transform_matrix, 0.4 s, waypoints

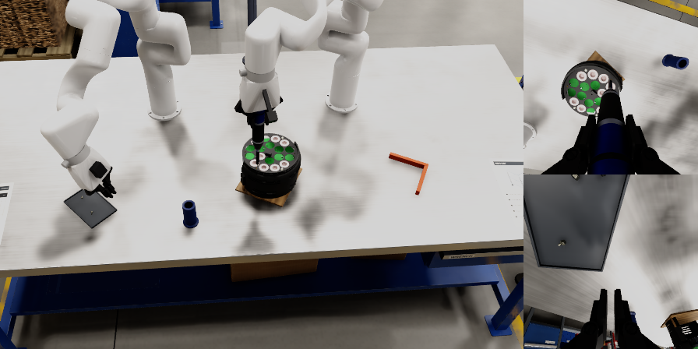R 503 -474 87, 8 35 -93, -83 54 13, 8. L 481 -20 334, 0 -1 -100, 26 -97 1, 34. Camera 1558 -116 1337, -65 7 -75, 8 100 2
right matrix: -0.550 -0.832 0.078 0.503 -0.765 0.539 0.353 -0.474 -0.335 0.135 -0.932 0.087; gripper: 0.008
left matrix: 0.966 0.258 -0.002 0.481 0.258 -0.966 -0.006 -0.020 -0.003 0.005 -1.000 0.334; gripper: 0.034

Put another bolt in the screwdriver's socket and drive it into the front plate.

right matrix: -0.890 -0.417 0.184 0.521 -0.390 0.906 0.167 -0.509 -0.236 0.077 -0.969 0.077; gripper: 0.009
left matrix: 0.966 0.258 -0.001 0.481 0.258 -0.966 -0.006 -0.020 -0.003 0.006 -1.000 0.335; gripper: 0.000
